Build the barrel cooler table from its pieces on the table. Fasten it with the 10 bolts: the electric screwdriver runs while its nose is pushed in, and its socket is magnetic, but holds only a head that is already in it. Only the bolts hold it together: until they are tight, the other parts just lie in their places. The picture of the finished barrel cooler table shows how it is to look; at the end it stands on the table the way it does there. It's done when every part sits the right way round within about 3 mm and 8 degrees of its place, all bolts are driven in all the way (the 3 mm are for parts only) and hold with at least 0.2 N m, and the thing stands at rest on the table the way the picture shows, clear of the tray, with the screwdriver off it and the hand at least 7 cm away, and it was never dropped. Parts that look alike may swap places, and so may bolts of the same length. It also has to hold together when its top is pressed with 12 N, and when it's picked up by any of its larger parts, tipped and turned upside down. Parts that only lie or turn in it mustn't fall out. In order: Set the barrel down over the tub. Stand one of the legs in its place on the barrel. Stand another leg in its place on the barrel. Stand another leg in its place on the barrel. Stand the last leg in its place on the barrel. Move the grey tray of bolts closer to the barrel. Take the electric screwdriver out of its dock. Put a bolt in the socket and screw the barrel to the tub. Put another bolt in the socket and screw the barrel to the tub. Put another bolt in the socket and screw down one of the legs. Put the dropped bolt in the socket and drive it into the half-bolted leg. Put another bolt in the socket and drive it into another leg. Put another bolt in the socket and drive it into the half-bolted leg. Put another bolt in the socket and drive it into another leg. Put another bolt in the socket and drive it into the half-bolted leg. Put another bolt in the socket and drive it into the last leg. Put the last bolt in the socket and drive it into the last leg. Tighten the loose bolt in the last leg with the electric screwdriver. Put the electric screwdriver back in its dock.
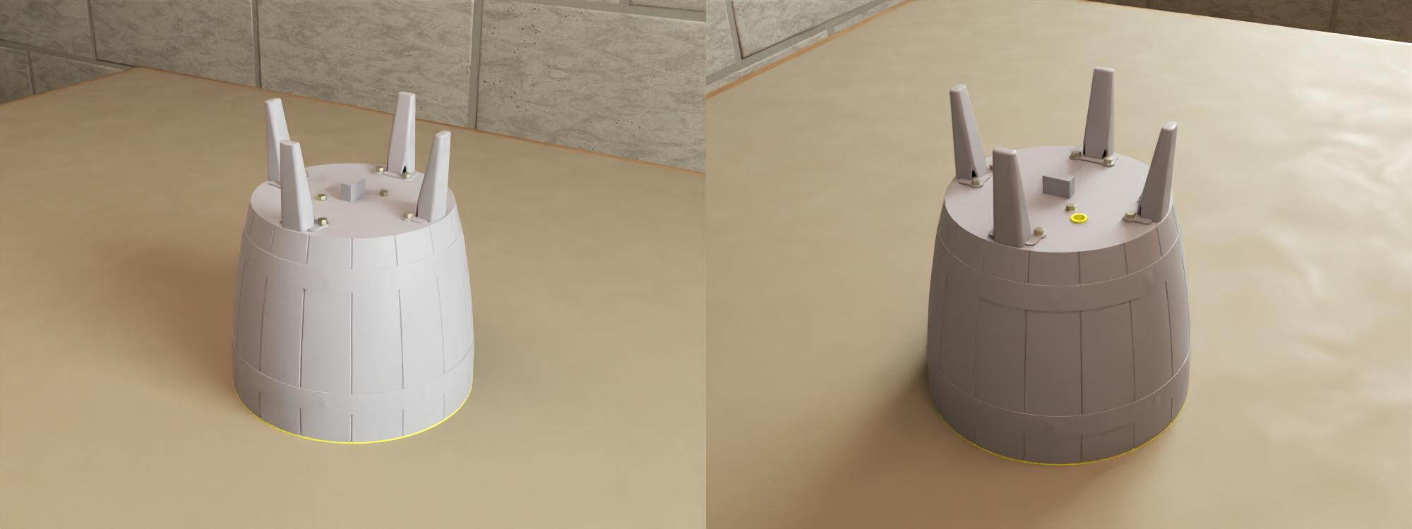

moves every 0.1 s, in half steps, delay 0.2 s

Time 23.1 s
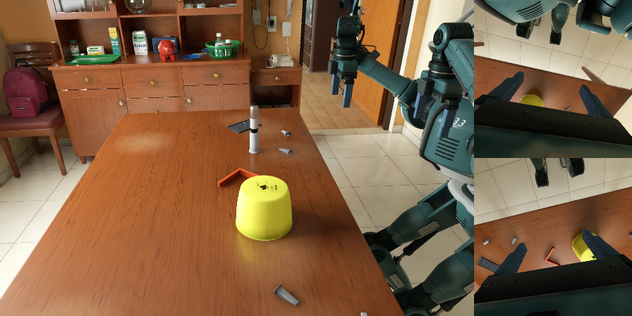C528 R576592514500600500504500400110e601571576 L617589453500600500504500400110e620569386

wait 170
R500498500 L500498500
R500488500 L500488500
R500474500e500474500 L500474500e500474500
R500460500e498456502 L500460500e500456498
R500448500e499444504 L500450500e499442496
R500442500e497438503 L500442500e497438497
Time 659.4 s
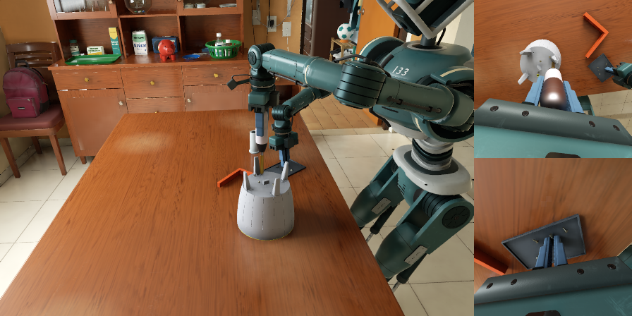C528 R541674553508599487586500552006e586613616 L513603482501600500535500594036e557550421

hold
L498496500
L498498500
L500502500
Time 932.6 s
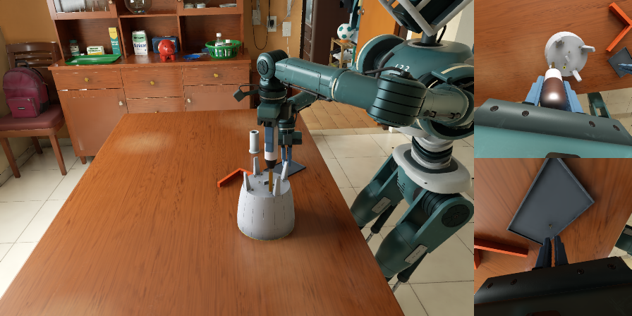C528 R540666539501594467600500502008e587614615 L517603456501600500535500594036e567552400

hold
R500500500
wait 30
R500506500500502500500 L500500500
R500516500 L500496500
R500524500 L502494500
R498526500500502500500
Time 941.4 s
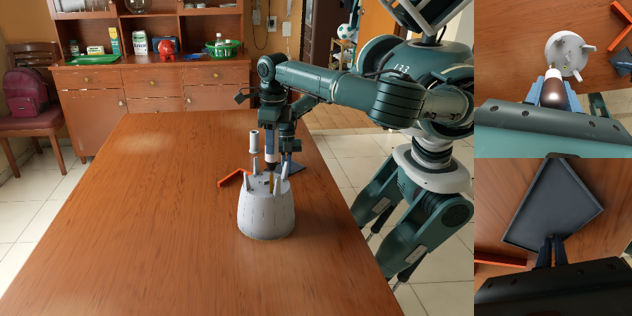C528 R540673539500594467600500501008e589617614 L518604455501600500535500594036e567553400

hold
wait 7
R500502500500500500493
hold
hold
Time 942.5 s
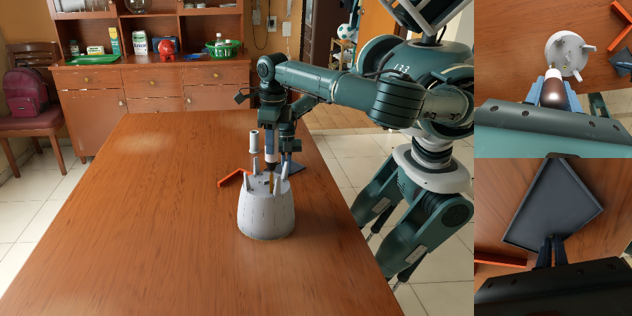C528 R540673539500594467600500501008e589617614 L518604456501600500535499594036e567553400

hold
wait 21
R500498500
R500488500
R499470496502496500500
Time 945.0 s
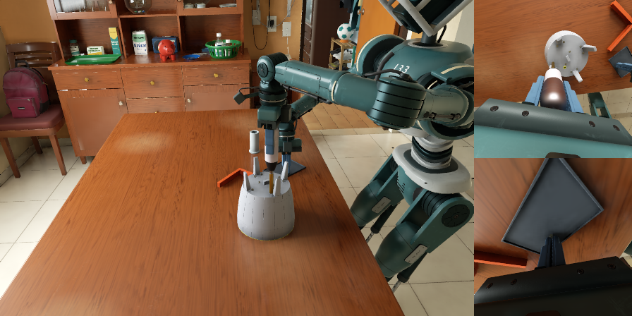C528 R540673539500594467600500501002e589617614 L518604456501600500535499594036e567553400

R496454493504486501500
R495450485506472501500
R495460477511456502500
R494472473513444503500
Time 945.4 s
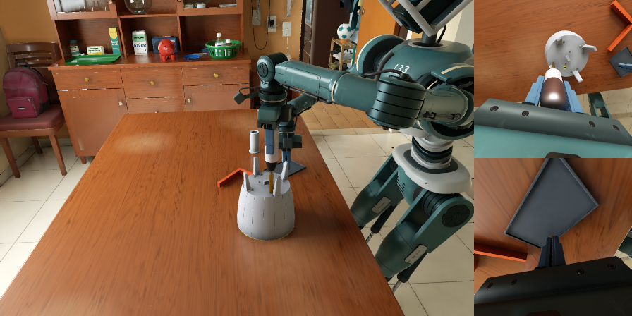C528 R540668539501595468600500505002e587615614 L518604456501600500535500594036e567553400

R492476471513440505500
R490474472513440505500
R490472472512440508500
R492472471510440510500
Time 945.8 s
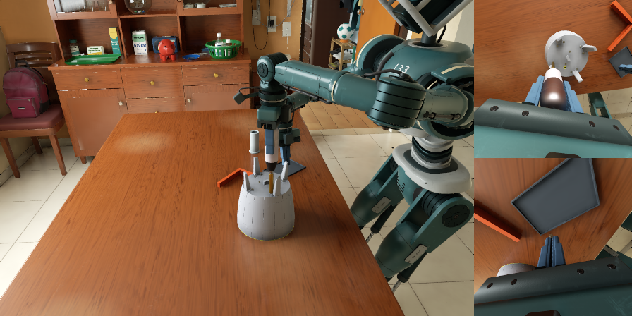C528 R539661533509597478591501541002e576614606 L518604456501600500535499594036e567553400

R489474470510442510500
R487476468511442512500
R485476468509440514500
R485476470508440517500
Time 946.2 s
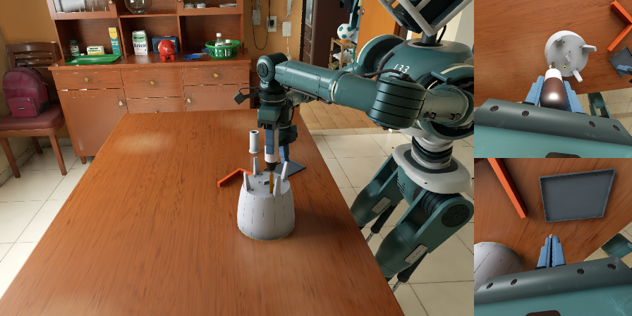C528 R536654526509599492561501579002e564609595 L518604456501600500535500594036e567553400

R484476473506442519500
R484476471505444523500
R481476469502446526500
R483476467500446529500
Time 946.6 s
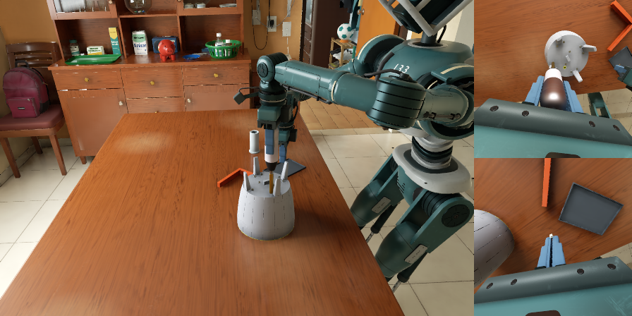C528 R533650521500600500527501596002e560606590 L518604456501600500535499594036e567553400

R483476467497448531500
R485474466493448534500
R485474466491450535500
R486474464489450533500
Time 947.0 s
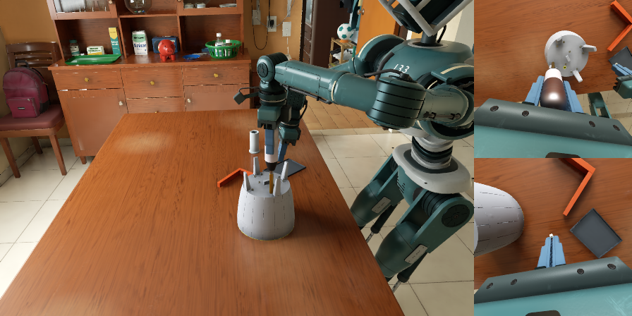C528 R529644513476597494483502598002e557601589 L518604456501600500535499594036e567553400

R486474464484450532500
R488472464482450530500
R490472463480450529500
R492472461475450528500
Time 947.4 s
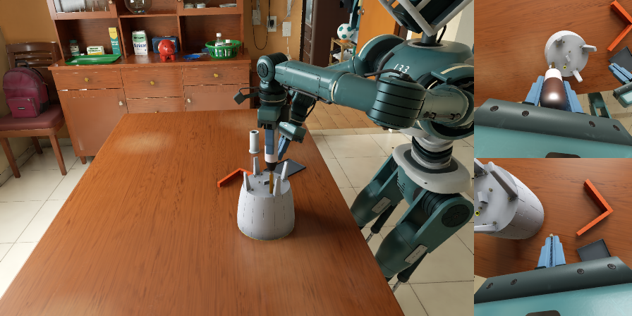C528 R527639506461589477452501588002e558600593 L518604456501600500535499594036e567553400

R491472459472450524500
R493472459472450522500
R493474457472450520500
R490482455473456516500
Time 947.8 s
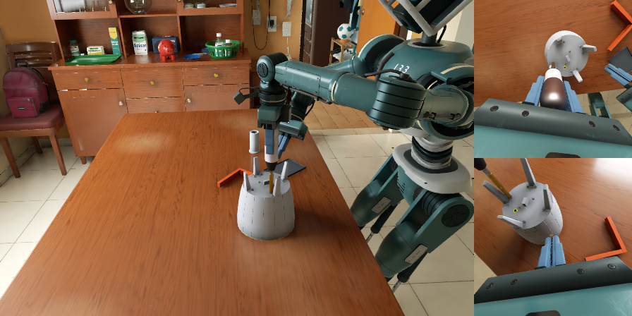C528 R525633498458575448423501564002e562600600 L518604456501600500535500594036e567553400

R487498450480470510500e488498484
R482512447489484506500
R483520450
R487522460500498500500
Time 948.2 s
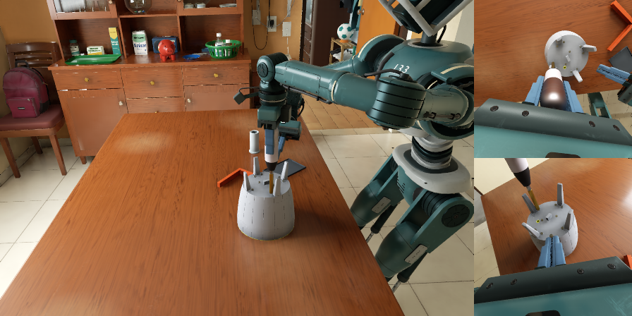C528 R522630487470558424407500537002e561600599 L518604456501600500535500594036e567553400

R489522470
R491520479
R496518489
R497514497
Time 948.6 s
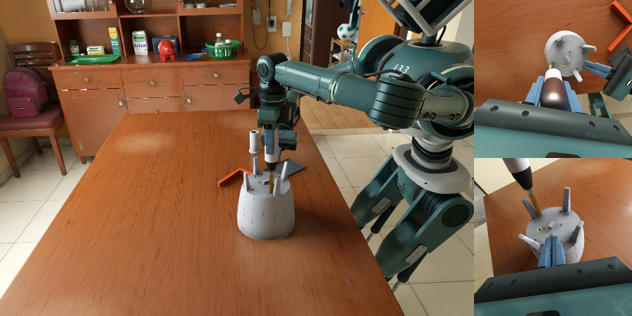C528 R520634480471557423406500535002e559603593 L518604456501600500535499594036e567553400

R500512500
R500510500
R500508500
R500508500
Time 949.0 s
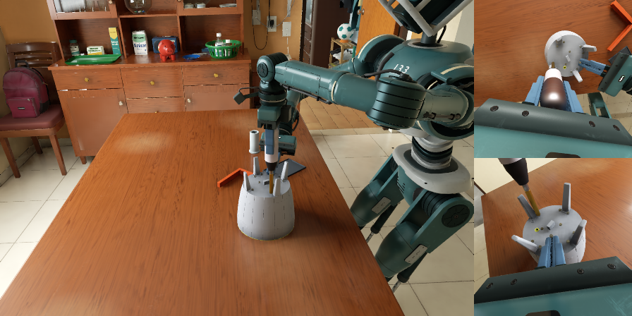C528 R519637478471557423407500535002e559604591 L518604456501600500535499594036e567553400

hold
hold
hold
hold
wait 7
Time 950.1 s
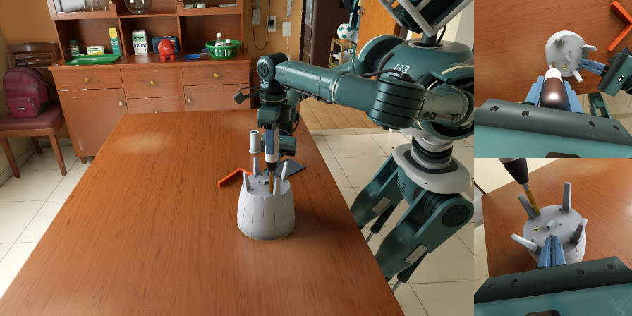C528 R519637478470556423407499535002e559605592 L518604456501600500535500594036e567553400

hold
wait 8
L498498500
L498490502
L498476502
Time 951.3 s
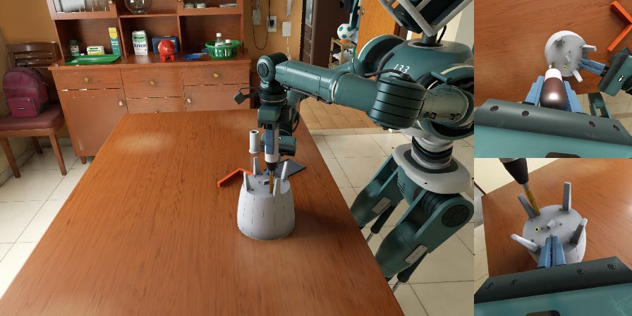C528 R519637478470556423407500535002e559605592 L518604456501600500535500594036e567553400

L497456503
L496452509
L496460528
L494472546e483478536
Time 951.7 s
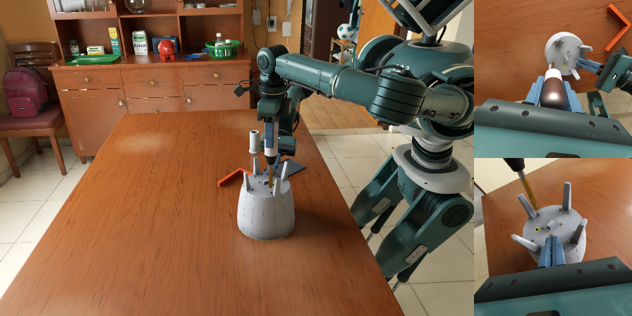C528 R519637478470556423407500535002e559605592 L517598456501600500535500594036e567551400

L492484559
L493492561
L495496554
L497498544
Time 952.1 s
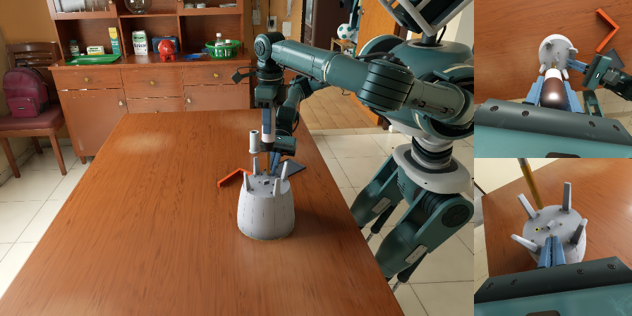C528 R519637478470556423406500535002e559605591 L516593468501600500535500594036e563547410

L498498529
L499496516
L499498506
hold
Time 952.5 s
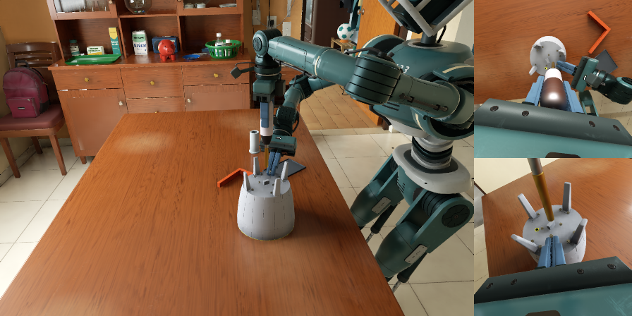C528 R519637478471556423406500535002e559605591 L516593474501600500535500594036e560546415

hold
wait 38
L505502503
L510508508
L515514511
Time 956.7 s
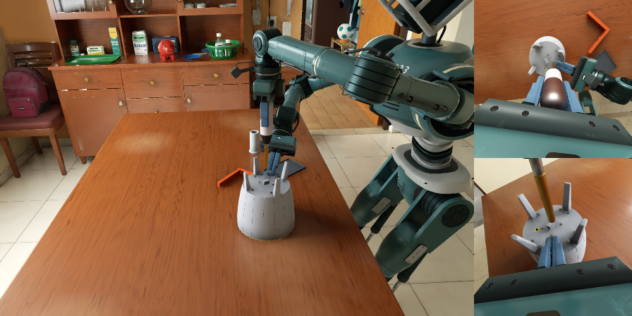C528 R519637478470556423406500535002e559605591 L516593475501600500535500594036e560546415

L515518511
L510518508
L503512503
L500506500
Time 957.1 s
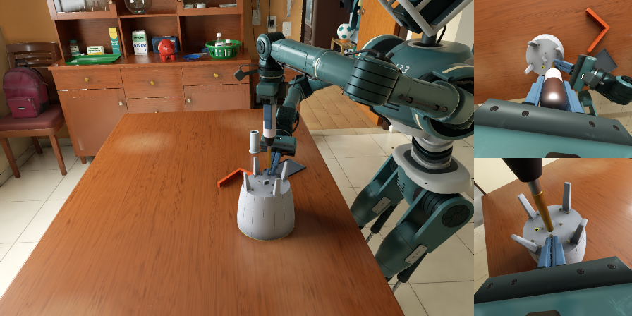C528 R519637478470556423406500535002e559605591 L518596477501600500535500594036e560547415

L500504498
hold
L500500500
hold
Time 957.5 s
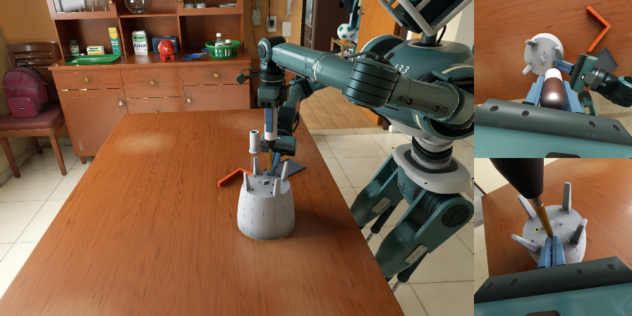C528 R519637478470556423406500535002e559605591 L519598477501600500535500594036e560548414

hold
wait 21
L498502500
L498502500500496500500
L498502500500474500500
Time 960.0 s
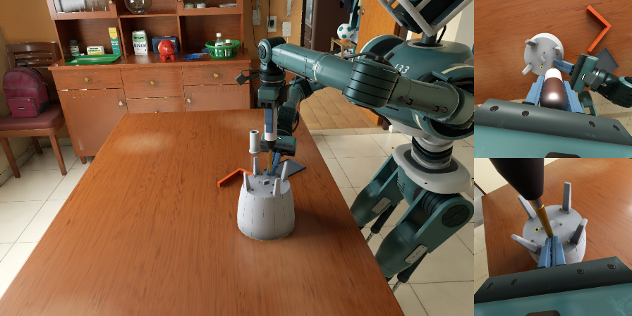C528 R519637478470556423406500535002e559605591 L519599477501600500535500594036e560548414

L500502500500452500500
L500502500500442500500
L498502500500440500500e503486503
L498502500500440500500
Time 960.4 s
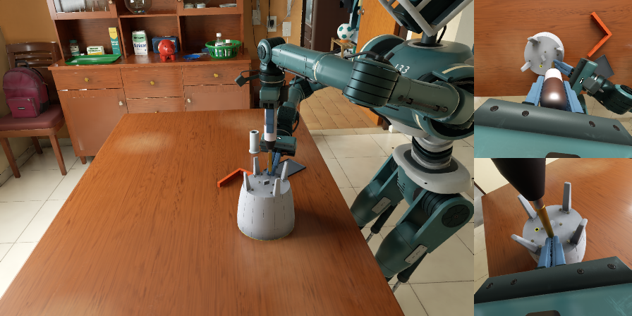C528 R519637478470556423406500535001e559605591 L519599477501600500518500598036e560548415

L500502502498440500500
L500502502498440500500
L498502500500440500500
L498502500500442500500
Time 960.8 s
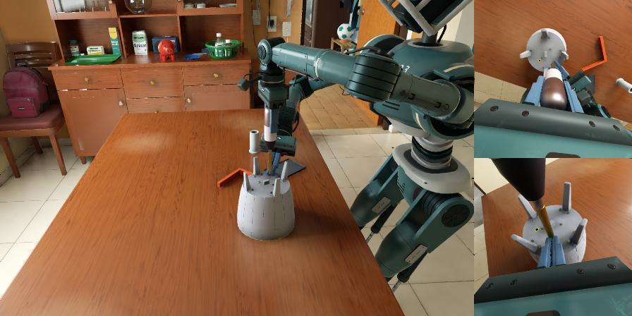C528 R519637478470556423406499535002e559605591 L519599478500600500469500595036e561545415

L498500500500442500500
L498500500500440500500
L498500500500444500500
L498500500500466500500
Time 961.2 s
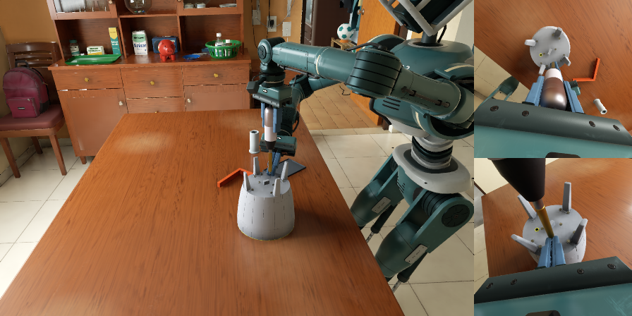C528 R519637478470556423406500535002e559605591 L519599478501600500432500573036e561543416

R500506502
hold
L500500500
hold
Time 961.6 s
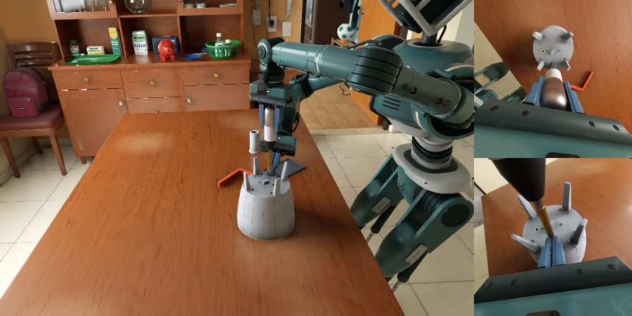C528 R519637478471557423407500535002e559605591 L519599478501600500418501558036e561542416

hold
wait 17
L500500500500502500500
L500500500500520500500
L500502500500542500500
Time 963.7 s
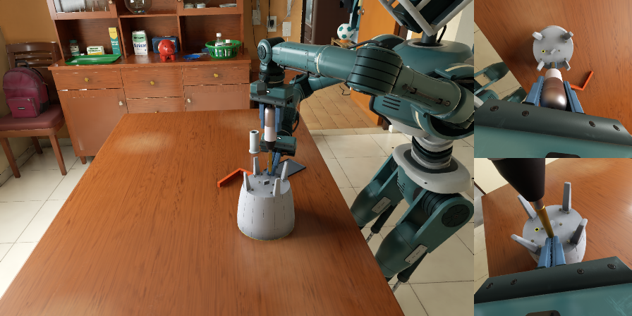C528 R519637478470557423407500535002e559605591 L519599478501600500419500558036e561542416

L500502498500556500500e500506498
L500502498502560500500
L500502498502560500500
L500502500500560500500
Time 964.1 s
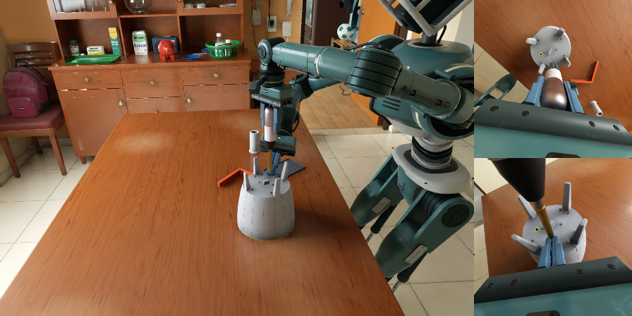C528 R519637478470557423407499535001e559605591 L519599478501600500440500580036e561543416

L500502500500560500500
L500502500500560500500
L500500498500560500500
L500500498500560500500
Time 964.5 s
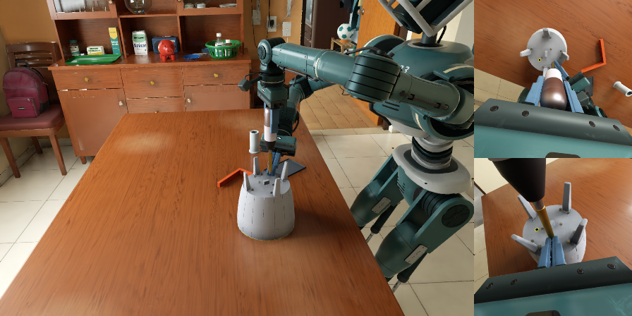C528 R519637478470557423407500535001e559605591 L519599477501600500480500598036e560546415

L500500498500560500500
L500498498500558500500e500502498
L500498500500540500500
hold
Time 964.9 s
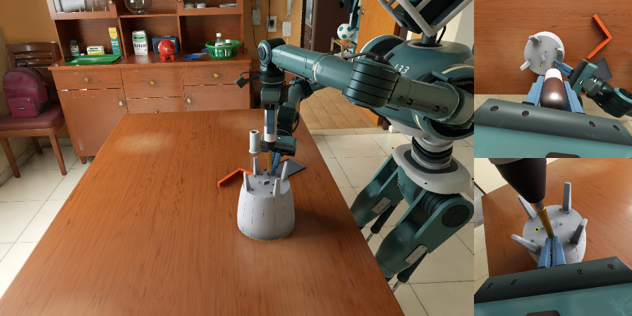C528 R519637478471557423406500535002e559605591 L519600477501600500523500597036e560548415

hold
hold
hold
hold
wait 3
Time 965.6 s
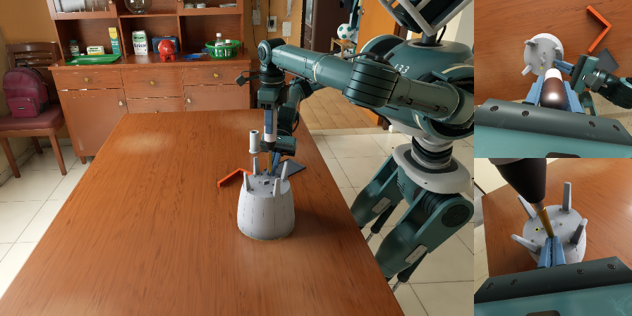C528 R519637478471556423406500535002e559605591 L519600477501600500535500594036e560548414

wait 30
R500508500502500500515
R500508500502500500511
hold
hold
hold
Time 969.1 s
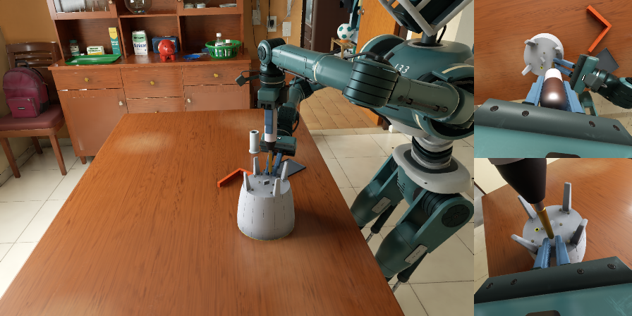C528 R519637478470556423406499535016e559605591 L519600477501600500535500594036e560548415

hold
hold
hold
L498496498
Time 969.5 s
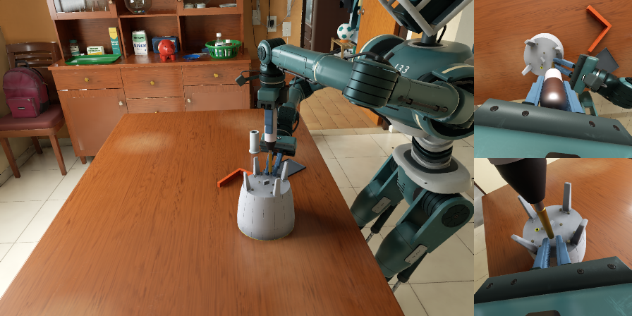C528 R519637478471556423406500535013e559605591 L519600477501600500535500594036e560548415

L498494500
L500490500
L500490500
L500490500
hold
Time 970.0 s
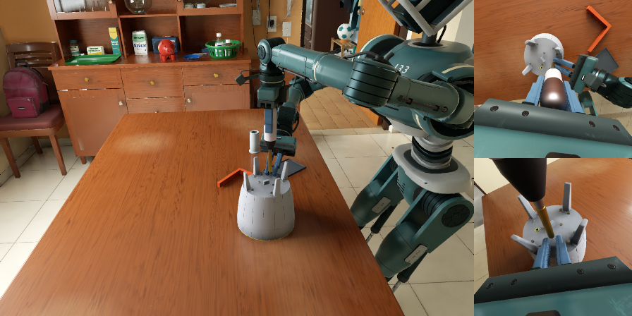C528 R519637478471556423406500535013e559605591 L519599477501600500535500594036e560548415

hold
hold
L501498496
L503498485
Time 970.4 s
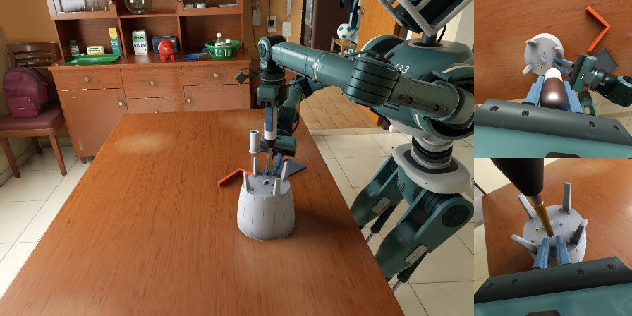C528 R519637478471556423406500535013e559605591 L519598477501600500535500594036e560547415

L506498470
L508498453
L512498442
L515498437
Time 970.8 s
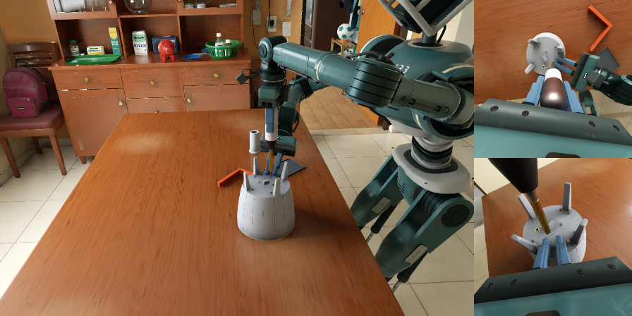C528 R519637478471556423406500535013e559605591 L519598474501600500535500594036e561548412

L514500442
L512502450
L509506467
L505510485
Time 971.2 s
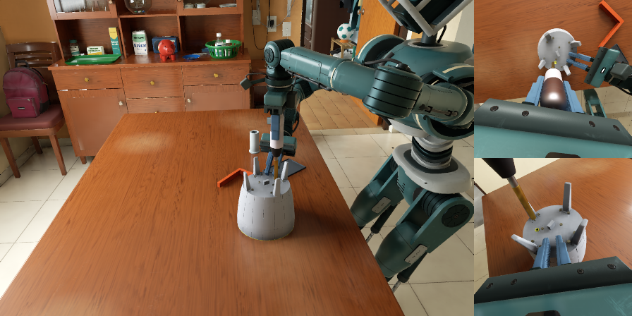C528 R519637478471556423406500535013e559605591 L522598461500600500535500594036e568549400

L501512496
L500510500
L500508500
L500506500
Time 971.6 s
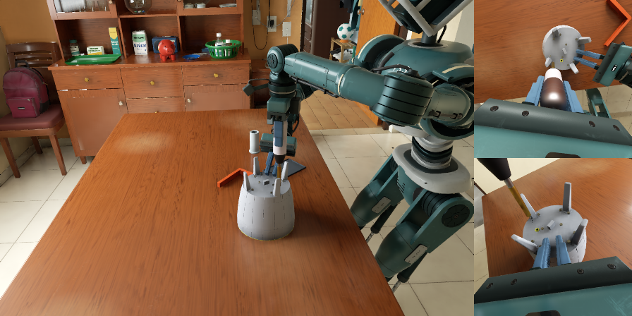C528 R519637478471556423406500535013e559605591 L523600457501600500535500594036e569551398

L500504500
L500504500
L500504500
L500504500
